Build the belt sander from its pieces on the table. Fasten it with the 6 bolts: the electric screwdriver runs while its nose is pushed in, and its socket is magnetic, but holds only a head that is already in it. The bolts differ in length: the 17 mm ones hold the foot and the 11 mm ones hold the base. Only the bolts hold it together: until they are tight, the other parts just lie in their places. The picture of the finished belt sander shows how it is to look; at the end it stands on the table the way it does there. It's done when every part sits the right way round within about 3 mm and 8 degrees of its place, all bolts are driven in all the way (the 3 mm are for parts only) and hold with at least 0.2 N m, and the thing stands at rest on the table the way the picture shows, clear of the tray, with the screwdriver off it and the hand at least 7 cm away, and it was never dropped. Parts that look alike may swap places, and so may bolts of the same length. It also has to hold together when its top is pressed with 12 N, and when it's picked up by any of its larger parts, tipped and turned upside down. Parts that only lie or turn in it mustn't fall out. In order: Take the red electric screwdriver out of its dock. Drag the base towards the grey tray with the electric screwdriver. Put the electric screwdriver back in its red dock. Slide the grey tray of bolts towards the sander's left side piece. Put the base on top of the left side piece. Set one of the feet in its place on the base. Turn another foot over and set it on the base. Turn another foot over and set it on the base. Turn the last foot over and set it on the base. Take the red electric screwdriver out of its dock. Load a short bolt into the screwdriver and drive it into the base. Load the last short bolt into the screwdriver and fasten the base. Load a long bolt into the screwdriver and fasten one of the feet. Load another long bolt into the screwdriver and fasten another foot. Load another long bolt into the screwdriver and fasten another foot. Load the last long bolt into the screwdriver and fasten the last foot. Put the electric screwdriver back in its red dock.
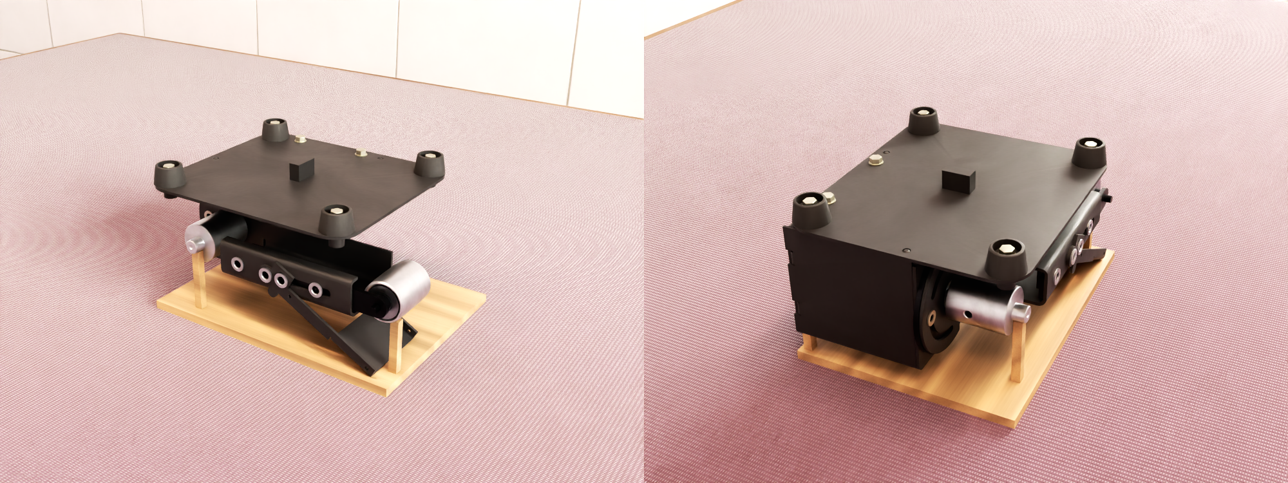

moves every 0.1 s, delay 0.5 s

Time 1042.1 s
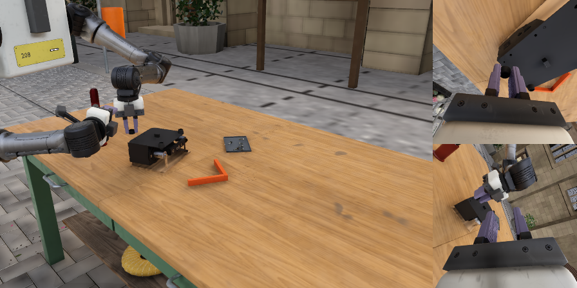C522 R422583518512499599525403496033e337590491 L426613560501600499597499523018e439576641

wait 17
L500503500
L500507500
L500511500
L499513500
L499512500
L499509500
L500505500
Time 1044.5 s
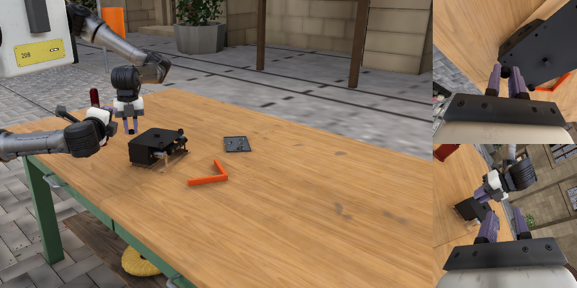C522 R422583518512499599525403496033e337590491 L426614560501600499597499523018e438576641

L500503500
L500502500
L500502500
hold
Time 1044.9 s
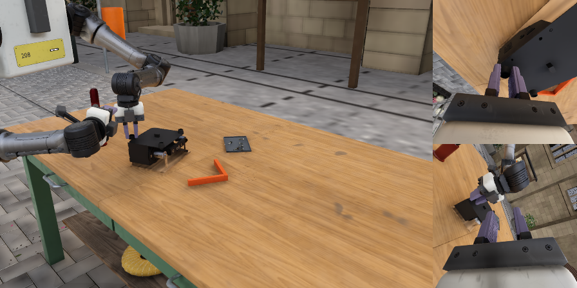C522 R422583518512499599525403496033e337590491 L425619560501600499597499523018e437578641

L500501500
hold
hold
hold
